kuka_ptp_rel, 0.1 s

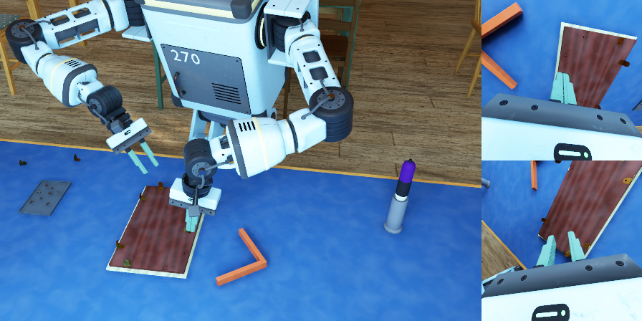R joints 102 39 -109 120 68 -34 -146, 389 -20 133, 9 63 -77, 82 -48 -30, 26. L joints 94 40 -92 94 81 -70 67, 508 177 91, 3 -16 -99, 21 -96 16, 0. Torso joints 461. Base. Camera 1200 628 878, -74 -34 -59, -42 91 0

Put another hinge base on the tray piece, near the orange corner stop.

R: PTP_REL {A1 -0.26, A2 2.99, A3 0.15, A4 1.46, A5 0.65, A6 -2.50, A7 5.91}
L: PTP_REL {A1 -0.18, A2 -2.53, A3 -0.66, A4 -3.92, A5 -0.29, A6 -1.46, A7 -0.02}
